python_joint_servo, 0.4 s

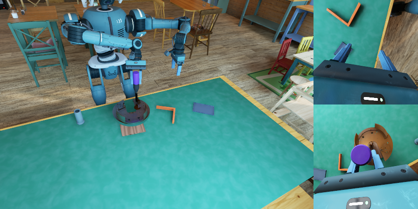R joints 105 1 -106 94 -108 88 -64, 487 34 265, 54 -20 -81, -35 -94 0, 35. L joints 95 67 -92 107 -87 92 -58, 431 329 253, 0 0 -100, -99 15 0, 81. Torso joints 422. Base. Camera 1318 -270 876, -66 36 -66, 43 90 6
right.servo_j([1.841, 0.009, -1.853, 1.646, -1.889, 1.528, -1.122])
right.gripper.move(0.035)
left.servo_j([1.655, 1.172, -1.598, 1.872, -1.526, 1.608, -1.020])
left.gripper.move(0.081)
torso.move(0.422)
base.move(0.000, 0.000, 0.000)

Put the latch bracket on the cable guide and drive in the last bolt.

right.servo_j([1.843, 0.008, -1.852, 1.645, -1.886, 1.532, -1.124])
right.gripper.move(0.001)
